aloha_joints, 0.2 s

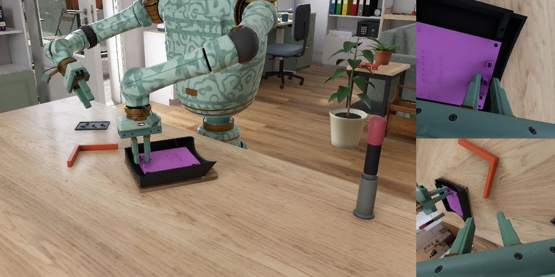R joints 65 50 -65 98 -96 72 23, 498 -138 898, 0 71 -71, -16 -70 -70, 38. L joints 90 31 -103 77 -119 85 86, 559 196 811, -1 0 -100, 89 -45 -1, 19. Torso joints 287. Base. Camera 1222 1035 1284, -69 -62 -37, -66 75 0
[1.576, 0.540, -1.797, 1.352, -2.069, 1.484, 1.509, 0.17, 1.140, 0.868, -1.134, 1.712, -1.675, 1.263, 0.407, 0.35, 0.287, 0.000, 0.000, 0.000]

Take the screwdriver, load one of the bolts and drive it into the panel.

[1.614, 0.557, -1.795, 1.385, -2.062, 1.518, 1.501, 0.17, 1.154, 0.881, -1.154, 1.717, -1.690, 1.285, 0.327, 0.32, 0.287, 0.000, 0.000, 0.000]
